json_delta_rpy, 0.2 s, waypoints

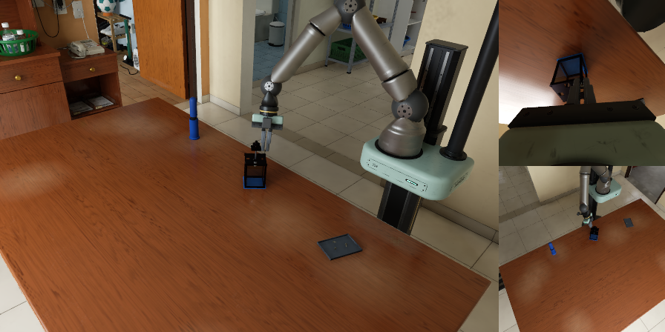R 357 -353 127, 26 20 -94, -62 78 0, 6. Base. Camera 1306 523 848, -60 -60 -53, -73 69 4

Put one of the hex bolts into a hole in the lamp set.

{"arm": {"position": {"x": -1.3, "y": -0.4, "z": -0.9}, "grip": 0.00}}
